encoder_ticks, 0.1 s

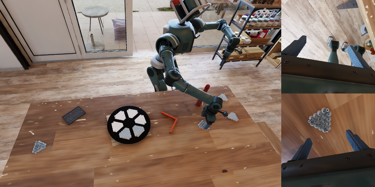R joints 84 50 -96 66 -89 79 -21, 550 -392 82, 0 0 -100, 60 -80 0, 92. L joints 84 65 -86 117 -93 90 -128, 401 281 151, 0 -1 -100, 1 -100 1, 110. Torso joints 359. Base. Camera 544 -1119 983, -41 52 -75, 75 66 4
3000,2621,960,2800,1031,2943,1808,92,3004,2791,1072,3376,994,3071,590,110,359,0,0,2048

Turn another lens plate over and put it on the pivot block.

3000,2623,961,2802,1031,2943,1809,92,3005,2792,1073,3378,994,3072,591,110,359,7,10,2051
